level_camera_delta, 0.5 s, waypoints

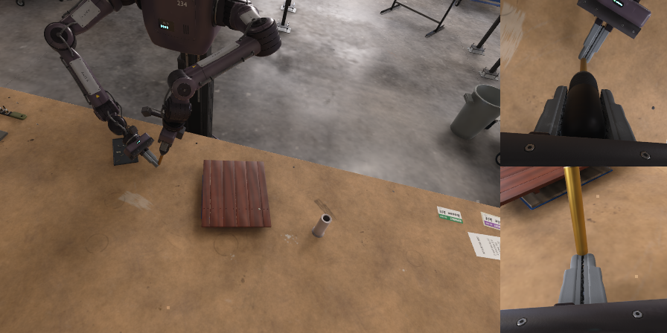R -254 997 796, 75 46 -47, -53 0 -85, 1. L -199 835 763, -28 95 16, 16 -12 98, 33. Base. Camera 1038, 10 77 63, 99 -12 0

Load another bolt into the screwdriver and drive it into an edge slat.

R500499500500500500499 L500500501479571513467 B500500500
